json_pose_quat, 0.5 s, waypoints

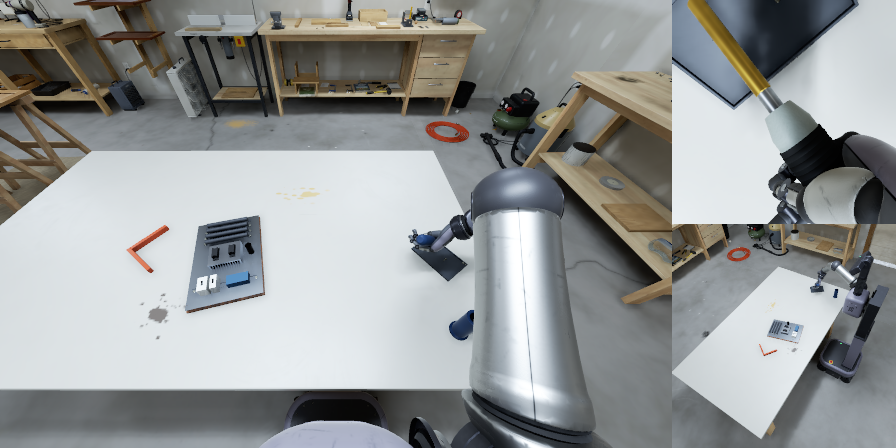R 550 -238 867, 64 69 -34, -59 15 -79, 0, tips 14 55 98, 18 60 104, 4 31 101, -11 48 102. Base. Head 0 50. Camera 129 -2 1406, 65 0 -76, 0 -100 0
{"arm": {"position": [0.550, -0.238, 0.867], "rotation": [0.571, -0.649, 0.500, -0.054], "gripper": 0.000, "thumb": [0.014, 0.055, 0.098], "index": [0.018, 0.060, 0.104], "middle": [0.004, 0.031, 0.101], "ring": [-0.011, 0.048, 0.102]}, "base": [0.000, 0.000, 0.000], "head": [-0.001, 0.866]}

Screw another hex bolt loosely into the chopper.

{"arm": {"position": [0.521, -0.211, 0.847], "rotation": [0.534, -0.769, 0.347, -0.066], "thumb": [0.015, 0.066, 0.092], "index": [0.017, 0.052, 0.103], "middle": [0.004, 0.029, 0.100]}}
